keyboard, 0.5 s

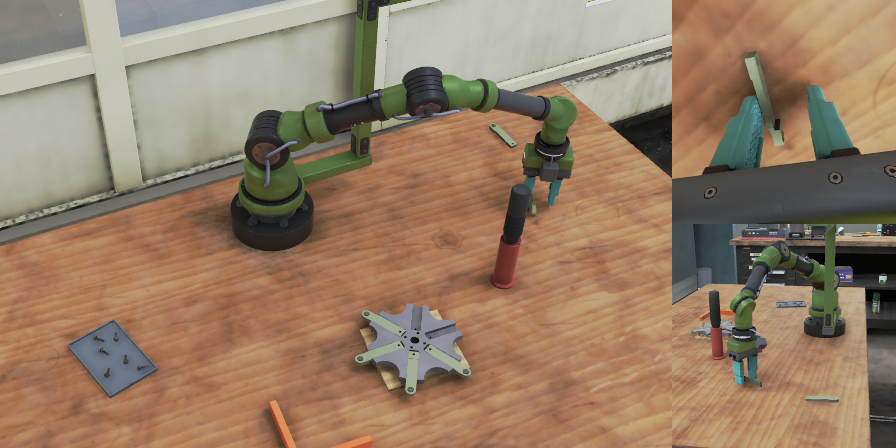R 462 1266 1471, 0 100 0, 100 0 -10, 40. Camera 1290, 2 68 74, 100 -3 0

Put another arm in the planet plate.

> d10 r2
